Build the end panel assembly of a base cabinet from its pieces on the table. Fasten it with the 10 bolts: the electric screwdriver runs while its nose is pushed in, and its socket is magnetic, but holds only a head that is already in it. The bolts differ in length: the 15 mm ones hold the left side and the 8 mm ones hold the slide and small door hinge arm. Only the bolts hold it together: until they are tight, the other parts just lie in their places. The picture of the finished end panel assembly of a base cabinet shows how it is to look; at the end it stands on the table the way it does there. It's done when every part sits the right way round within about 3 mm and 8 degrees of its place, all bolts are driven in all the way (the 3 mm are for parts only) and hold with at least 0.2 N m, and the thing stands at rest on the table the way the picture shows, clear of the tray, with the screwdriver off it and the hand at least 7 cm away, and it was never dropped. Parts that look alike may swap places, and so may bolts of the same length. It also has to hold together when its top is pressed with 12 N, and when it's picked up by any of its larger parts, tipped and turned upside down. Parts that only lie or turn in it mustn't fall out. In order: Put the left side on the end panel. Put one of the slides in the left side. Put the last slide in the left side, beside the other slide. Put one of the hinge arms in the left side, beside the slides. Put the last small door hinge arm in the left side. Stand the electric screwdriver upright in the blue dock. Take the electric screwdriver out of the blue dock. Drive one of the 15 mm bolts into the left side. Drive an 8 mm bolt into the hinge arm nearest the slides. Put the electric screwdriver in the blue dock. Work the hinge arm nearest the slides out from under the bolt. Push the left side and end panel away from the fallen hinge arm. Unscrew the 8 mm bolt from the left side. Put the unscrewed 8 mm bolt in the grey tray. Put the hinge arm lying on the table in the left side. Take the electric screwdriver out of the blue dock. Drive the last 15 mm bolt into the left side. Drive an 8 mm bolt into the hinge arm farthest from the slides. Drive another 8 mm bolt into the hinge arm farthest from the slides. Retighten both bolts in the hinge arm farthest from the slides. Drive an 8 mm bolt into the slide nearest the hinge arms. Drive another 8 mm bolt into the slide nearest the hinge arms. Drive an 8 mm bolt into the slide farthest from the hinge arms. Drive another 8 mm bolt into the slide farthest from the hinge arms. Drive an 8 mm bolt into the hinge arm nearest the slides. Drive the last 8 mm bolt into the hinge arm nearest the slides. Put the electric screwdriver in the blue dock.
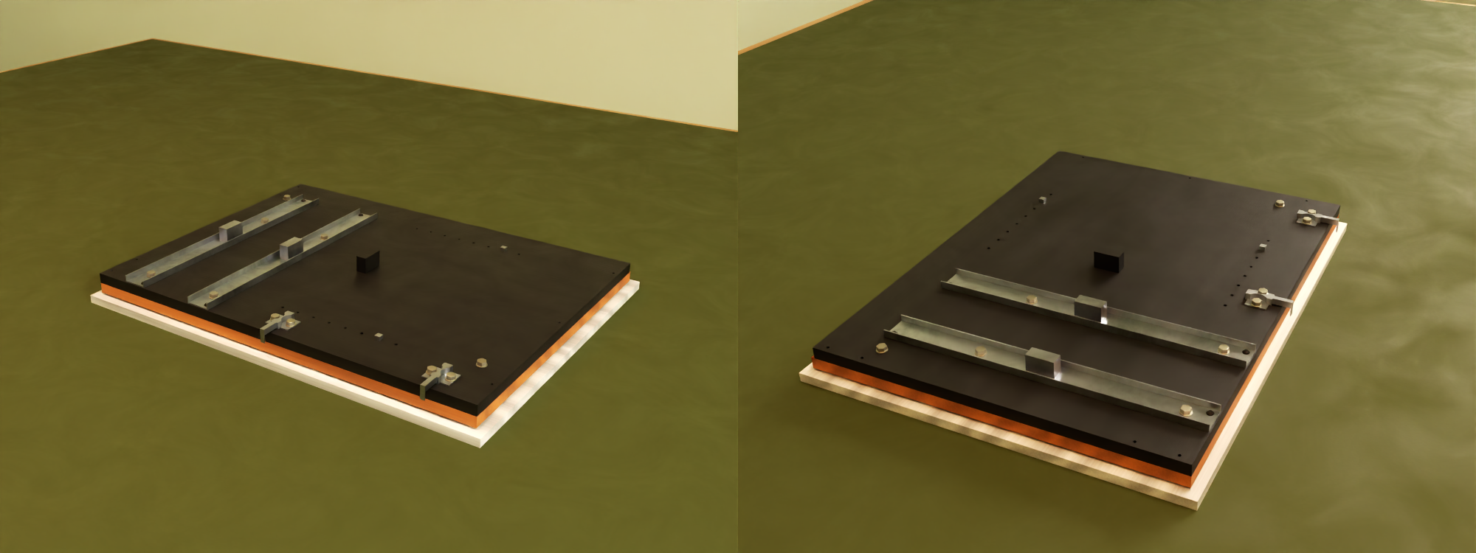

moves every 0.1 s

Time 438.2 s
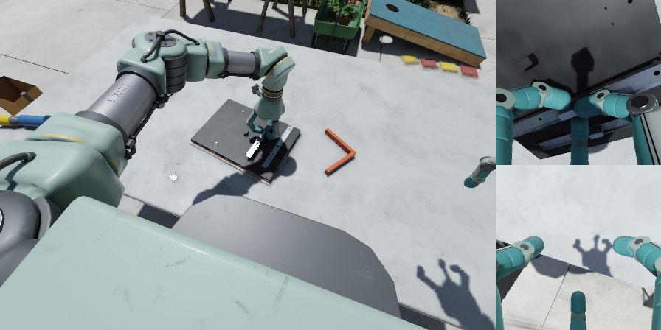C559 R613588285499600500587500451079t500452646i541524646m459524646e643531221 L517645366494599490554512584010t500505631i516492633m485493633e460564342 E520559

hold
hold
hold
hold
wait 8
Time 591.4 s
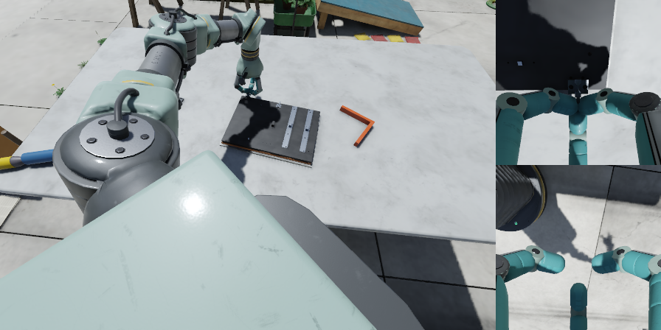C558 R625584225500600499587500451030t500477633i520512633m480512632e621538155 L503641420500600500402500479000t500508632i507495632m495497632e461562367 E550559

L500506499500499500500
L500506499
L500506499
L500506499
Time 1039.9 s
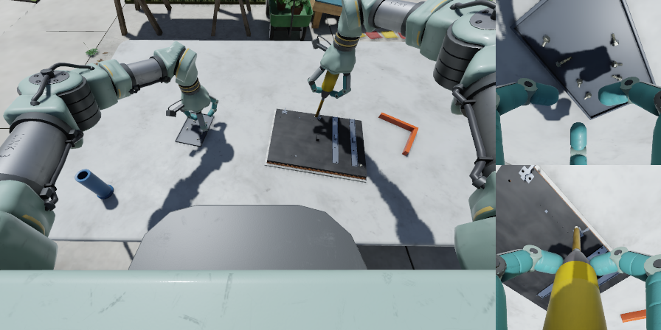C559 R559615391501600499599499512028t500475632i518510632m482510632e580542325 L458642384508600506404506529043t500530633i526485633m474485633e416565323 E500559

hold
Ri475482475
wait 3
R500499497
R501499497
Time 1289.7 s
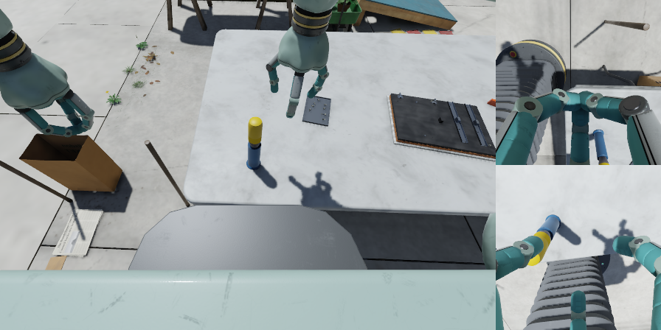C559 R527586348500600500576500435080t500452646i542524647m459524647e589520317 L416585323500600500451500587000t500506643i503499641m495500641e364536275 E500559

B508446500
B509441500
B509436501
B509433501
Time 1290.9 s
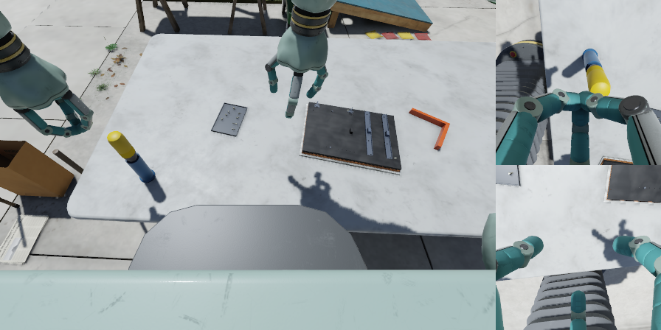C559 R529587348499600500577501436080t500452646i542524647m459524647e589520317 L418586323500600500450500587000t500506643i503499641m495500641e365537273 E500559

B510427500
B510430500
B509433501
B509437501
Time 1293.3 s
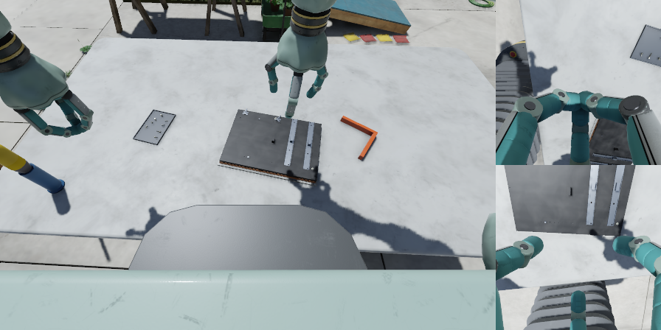C559 R526583343499600500576501435080t500452646i542524647m459524647e590517313 L415582319500600500451500587000t500506643i503499641m495500641e365533270 E500559

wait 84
Rt500505502i497498498m503498498
Rt500519503i486492488m514492488
Rt500534503i478487473m521488473
Rt500538501i480488467m519489467
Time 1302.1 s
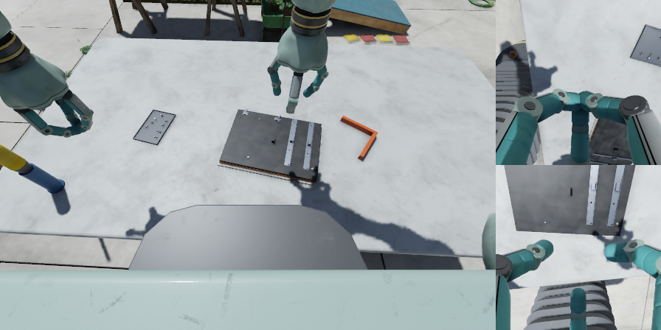C559 R526583343499600500576501435048t500468650i528516636m472516636e590517313 L415582319500600500451500587000t500506643i503499641m495500641e365533270 E500559

Rt500528498i489494476m510494476
Rt500518497
Rt500509496i499500496m501500495
Rt500505498i500500495m501500496
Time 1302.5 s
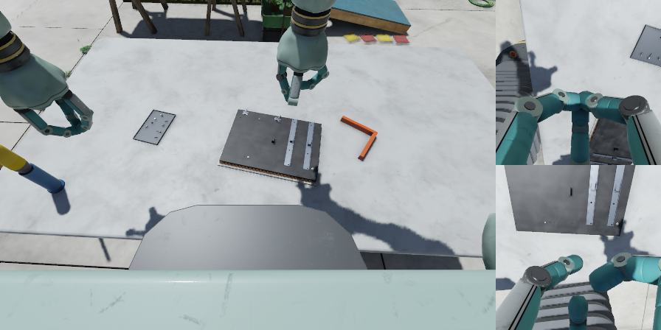C559 R526583343499600500576501435012t500498648i517510612m483510612e590517313 L415582319500600500451500587000t500506643i503499641m495500641e365533270 E500559

hold
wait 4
R501499499
R501501501500497500500
R501504504500493500500
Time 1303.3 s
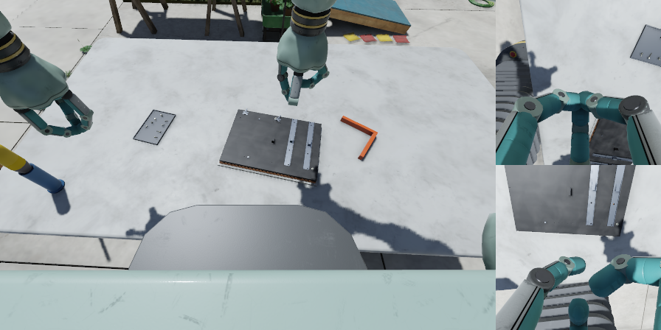C559 R526583344499600500577501436010t500500646i517510608m483510609e590517313 L415582319500600500451500587000t500506643i503499641m495500641e365533270 E500559

R501509510500486500500
R501514517500479500500
R501519525500469500500
R502524531500461500500
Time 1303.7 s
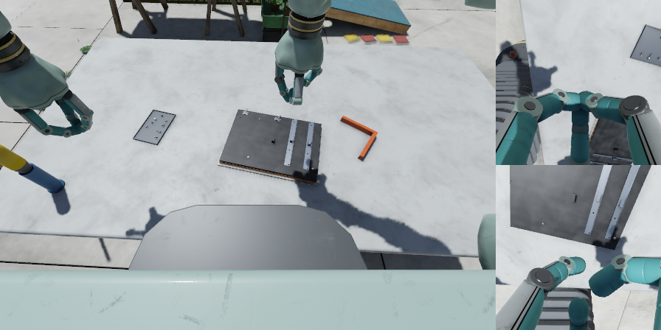C559 R526587349499600500589500455010t500500646i517510608m483510609e588519315 L415582319500600500451500587000t500506643i503499641m495500641e365533270 E500559

R502529536501455500500
R502532539501451500500
R501533541501449500500
R500534542501448500500
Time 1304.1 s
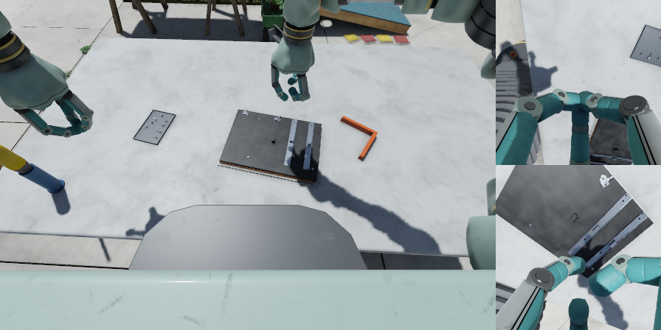C559 R526597361500600499600500504010t500500646i517510608m483510609e582524318 L415582319500600500451500587000t500506643i503499641m495500641e365533270 E500559

R500534541501448500500
R500534541501448500500
R501534539501449500500
R502534538501451500500
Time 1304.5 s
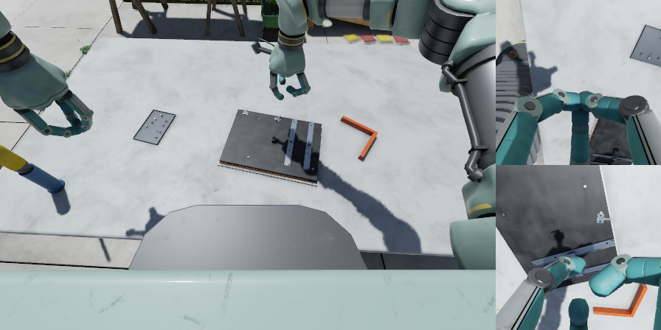C559 R525608373500600499584501554010t500500646i517510608m483510609e573532322 L415582319500600500451500587000t500506643i503499641m495500641e365533270 E500559

R502535534501456500500
R501535529501462500500
R501535522501471500500
R501534514500480500500
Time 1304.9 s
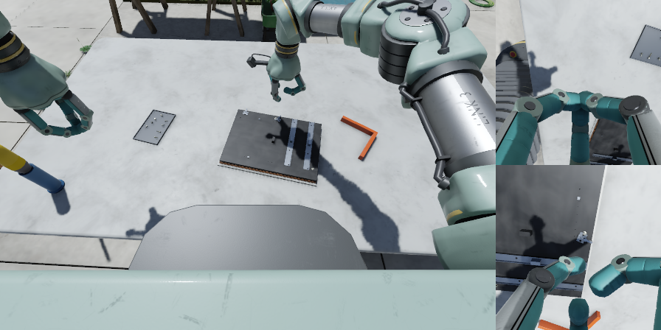C559 R526619382500600499557501582010t500500646i517510608m483510609e564542324 L415582319500600500451500587000t500506643i503499641m495500641e365533270 E500559

R501531507500488500500
R501528502
R501521500
R502515499
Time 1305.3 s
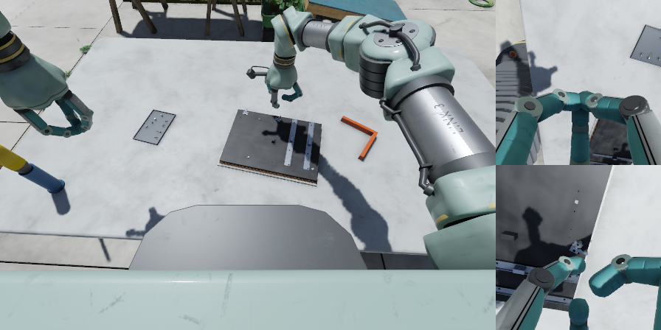C559 R526627384500600499551501586010t500500646i517510608m483510609e559549325 L415582319500600500451500587000t500506643i503499641m495500641e365533270 E500559

R502509499
R501504498
hold
hold
hold
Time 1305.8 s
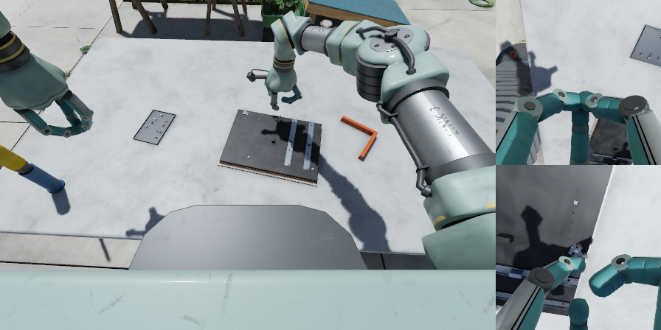C559 R526629384500600499551501586010t500500646i517510608m483510609e558551325 L415582319500600500451500587000t500506643i503499641m495500641e365533270 E500559

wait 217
R501500498502500500500
R500503497503500499500
R498508497506500497500
R497514496509500494500
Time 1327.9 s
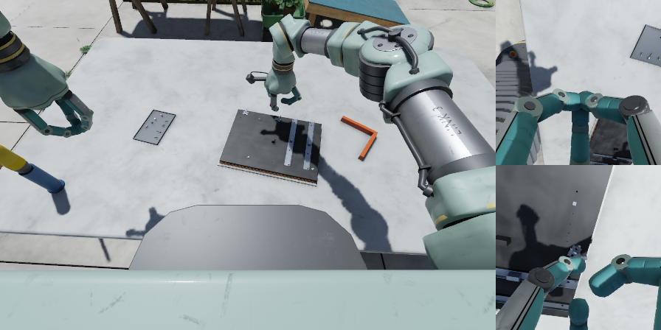C559 R525631384502600502551497586010t500500646i517510608m483510609e560551324 L415582319500600500451500587000t500506643i503499641m495500641e365533270 E500559

R496518495511500493500
R495519495511500494500
R496517496509500496500
R498514496
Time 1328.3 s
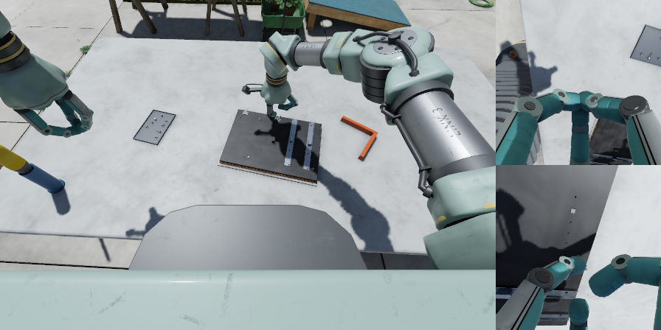C559 R524637384508599513551485585010t500500646i517510608m483510609e561552324 L415582319500600500451500587000t500506643i503499641m495500641e365533270 E500559

R499511497
R500507498
R500504498
hold
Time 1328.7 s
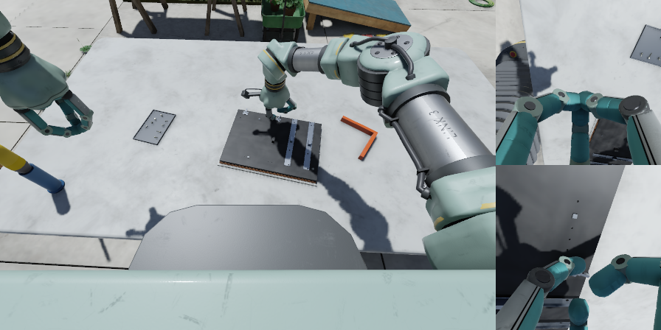C559 R524639383509599514550483585010t500500646i517510608m483510609e560553324 L415582319500600500451500587000t500506643i503499641m495500641e365533270 E500559

R501500498
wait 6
R501499499
R501500499
hold
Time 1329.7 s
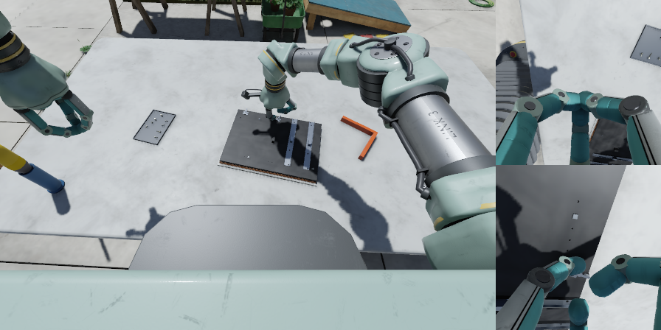C559 R524640383508599514550483585010t500500646i517510608m483510609e560554324 L415582319500600500451500587000t500506643i503499641m495500641e365533270 E500559

R501501498
R501501499
R501502499
R500502499
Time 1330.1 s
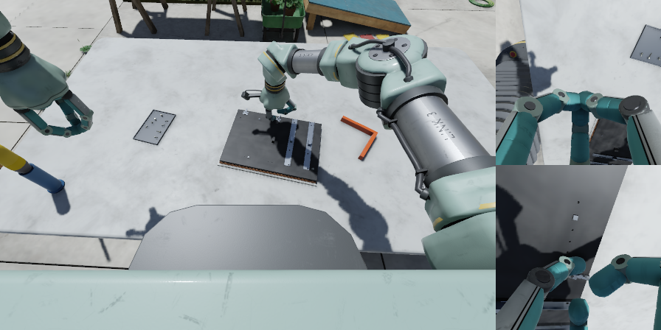C559 R524641384508599514550483585010t500500646i517510608m483510609e560554324 L415582319500600500451500587000t500506643i503499641m495500641e365533270 E500559

R500502498
hold
hold
hold
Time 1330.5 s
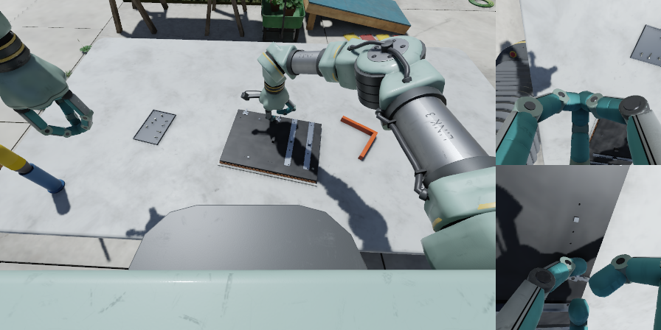C559 R524641384508599514550483585011t500501646i517510608m483510609e560555324 L415582319500600500451500587000t500506643i503499641m495500641e365533270 E500559

Rt500498501
R501499499t500498502
Rt500497502
hold
hold
Rt500497502
Rt500496502
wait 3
R501499498t500496502
hold
R502498498
R502498497t500496502
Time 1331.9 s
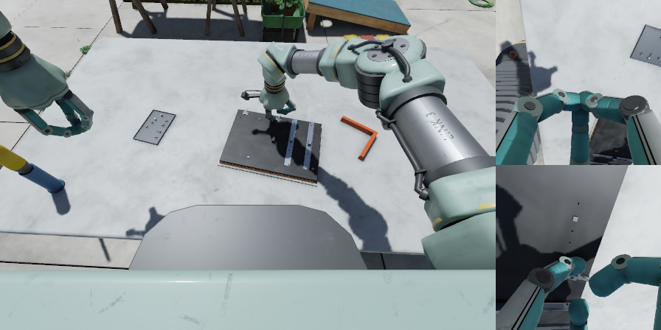C559 R524641384509599514550483585010t500500647i517510608m483510609e560554324 L415582319500600500451500587000t500506643i503499641m495500641e365533270 E500559

R502498496
R503499495
R504499495
R504499495
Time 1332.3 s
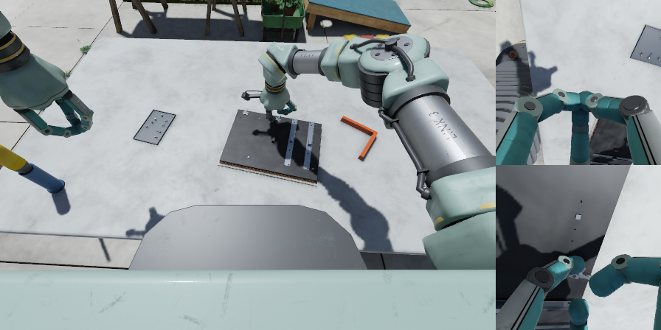C559 R524640383508599514550483585011t500499647i517510608m483510609e561554324 L415582319500600500451500587000t500506643i503499641m495500641e365533270 E500559

R505499496t500498501
R505499497
R505499497
R505499497t500499501 Lt500487492
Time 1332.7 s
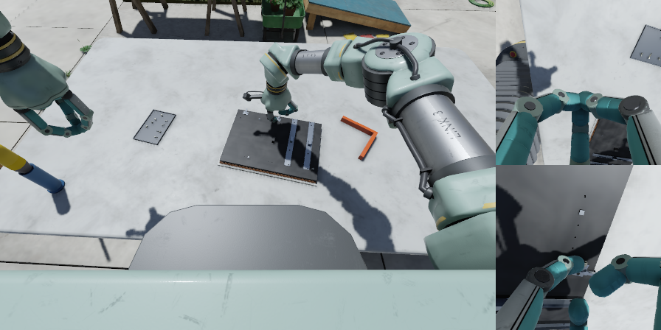C559 R525640382508599514550483585011t500499647i517510608m483510609e563553324 L415582319500600500451500587000t500506643i503499641m495500641e365533270 E500559

R505499498
R505499498
R506500499t500499500
R506500499t500501500
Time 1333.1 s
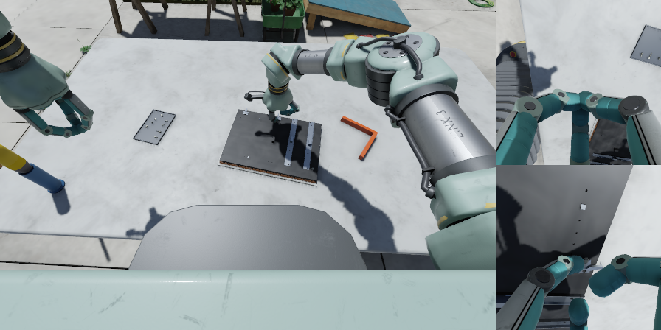C559 R526640382508599514550483585011t500498648i517510608m483510609e564553324 L415582319500600500451500587000t500506643i503499641m495500641e365533270 E500559

R506500499
R505500500t500501500
R505500501
R504500501t500500499
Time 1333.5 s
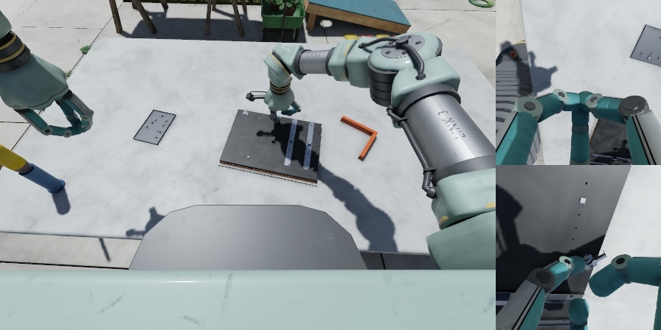C559 R528640382508599514550483585010t500500647i517510608m483510609e565553324 L415582319500600500451500587000t500506643i503499641m495500641e365533270 E500559

hold
hold
hold
hold
